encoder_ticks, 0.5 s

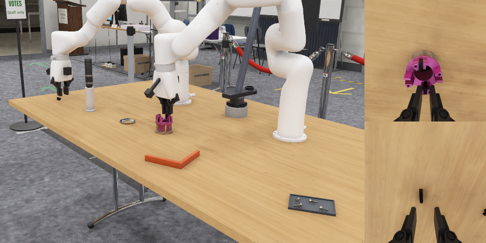R joints -10 36 -33 104 26 47 21, 503 -685 53, 1 0 -100, -97 -23 -1, 30. L joints 12 16 34 124 -7 46 -121, 383 -13 92, -9 -2 -100, 15 -99 0, 15. Camera 1348 1200 510, -62 -73 -29, -76 65 2
1932,2458,1677,3230,2341,2587,2284,30,2183,2230,2440,3459,1969,2569,672,15

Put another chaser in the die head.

1914,2492,1690,3198,2352,2586,2280,21,2174,2202,2448,3455,1991,2596,662,20
